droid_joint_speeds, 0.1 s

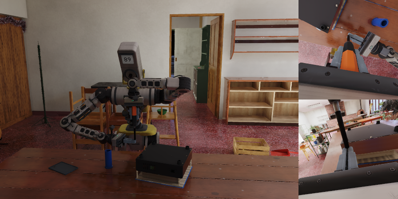R joints 31 50 -77 123 -5 11 -135, 297 33 131, 18 98 -1, 98 -18 0, 3. L joints 115 24 -88 118 -64 90 96, 296 40 284, 0 1 -100, 2 -100 -1, 27. Torso joints 371. Base. Camera 1741 262 702, -97 -9 -21, -9 100 -1

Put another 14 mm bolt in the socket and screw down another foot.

[0.01, 0.00, -0.01, 0.00, 0.00, -0.01, 0.01, 0.84, 0.01, 0.00, 0.01, -0.01, 0.01, 0.01, -0.01, 0.93, 0.000, 0.000, 0.000, 0.00]
